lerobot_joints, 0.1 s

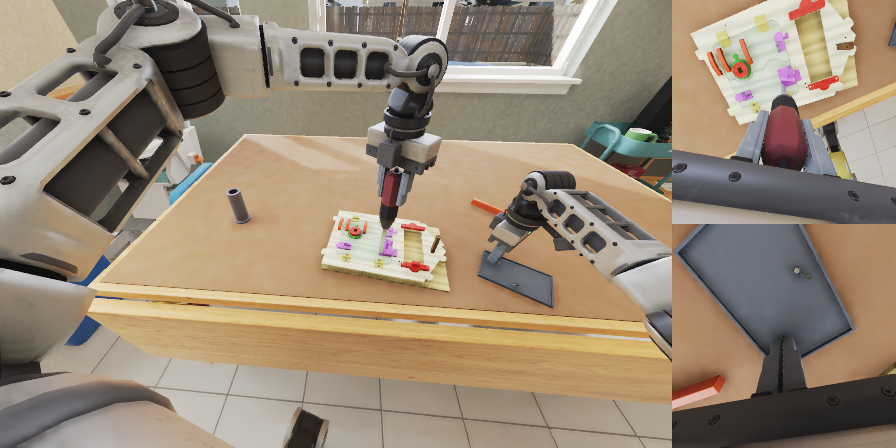R joints 67 19 -56 44 -124 91 144, 598 -228 15, 0 0 -100, -81 59 0, 2. L joints 110 15 -105 75 -69 86 32, 501 48 205, 1 -1 -100, -42 -91 0, 34. Torso joints 337. Base. Head 20 42. Camera 118 28 457, 70 25 -67, 34 -94 0
{"right_j1.pos": 67.0, "right_j2.pos": 18.6, "right_j3.pos": -55.6, "right_j4.pos": 43.7, "right_j5.pos": -123.9, "right_j6.pos": 91.3, "right_j7.pos": 144.2, "right_grip.pos": 2, "left_j1.pos": 110.1, "left_j2.pos": 14.9, "left_j3.pos": -105.0, "left_j4.pos": 75.2, "left_j5.pos": -69.2, "left_j6.pos": 85.5, "left_j7.pos": 32.0, "left_grip.pos": 31, "t1.pos": 336.5, "forward.pos": 0.0, "left.pos": 0.0, "turn_left.pos": 0.0, "pan.pos": 19.6, "tilt.pos": 41.9}

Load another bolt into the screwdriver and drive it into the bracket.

{"right_j1.pos": 67.8, "right_j2.pos": 19.1, "right_j3.pos": -55.4, "right_j4.pos": 45.1, "right_j5.pos": -123.6, "right_j6.pos": 93.0, "right_j7.pos": 144.8, "right_grip.pos": 0, "left_j1.pos": 109.7, "left_j2.pos": 14.8, "left_j3.pos": -105.1, "left_j4.pos": 75.2, "left_j5.pos": -69.3, "left_j6.pos": 85.2, "left_j7.pos": 32.0, "left_grip.pos": 0, "t1.pos": 336.4, "forward.pos": 0.0, "left.pos": 0.1, "turn_left.pos": 0.0, "pan.pos": 19.6, "tilt.pos": 41.9}
